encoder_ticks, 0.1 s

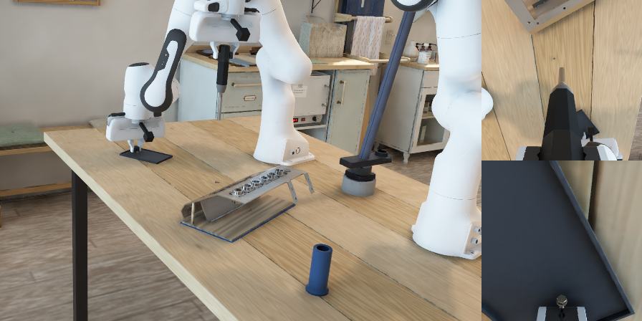R joints -7 27 -13 139 23 15 48, 499 -552 21, 1 0 -100, 100 3 1, 2. L joints 29 17 32 90 -9 74 -31, 411 -179 393, 0 -2 -100, 100 -6 0, 28. Camera 1229 1119 595, -54 -78 -31, -83 55 8
1971,2360,1902,3627,2307,2220,2595,2,2379,2240,2415,3076,1947,2895,1694,28

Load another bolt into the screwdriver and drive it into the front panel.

1989,2300,1881,3644,2289,2284,2611,0,2379,2239,2415,3075,1947,2896,1694,0
